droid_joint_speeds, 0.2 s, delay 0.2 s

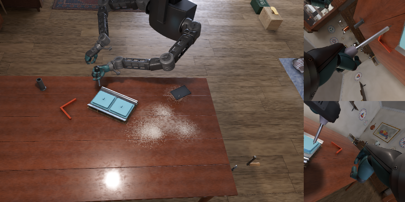R joints 62 62 -84 111 8 -49 82, 618 -261 148, 42 0 -91, 91 0 42, 3, tips 17 34 106, 18 60 108, 6 43 74, -10 40 66. L joints 74 9 -97 71 -19 -48 14, 744 -53 232, 93 35 -6, -35 94 5, 0, tips 36 -60 104, 19 -34 73, 6 -33 72, -9 -30 66. Torso joints 413. Base. Camera 1333 859 1419, -49 -34 -80, -65 75 8

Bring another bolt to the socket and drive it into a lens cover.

[0.00, 0.01, 0.00, 0.00, 0.00, 0.00, 0.00, 0.98, 0.000, 0.000, 0.000, 0.000, 0.000, 0.000, 0.000, 0.000, 0.000, 0.000, 0.000, 0.000, 0.00, -0.01, 0.00, 0.00, 0.00, 0.00, 0.00, 1.00, 0.000, 0.000, 0.000, 0.000, 0.000, 0.000, -0.005, 0.000, 0.000, 0.000, 0.000, 0.000, 0.000, 0.000, 0.000, 0.01]
